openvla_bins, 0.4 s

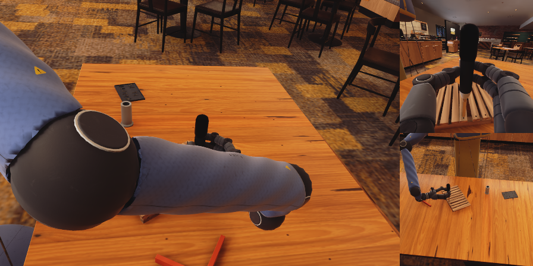R -1 31 857, -55 -52 65, 83 -26 49, 21, tips 0 -22 175, 15 22 177, -15 22 177. Base. Camera 708, 10 -81 -58

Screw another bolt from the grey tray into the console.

132 127 130 128 128 128 11 128 128 128 128 128 128 128 128 128 128 128 128
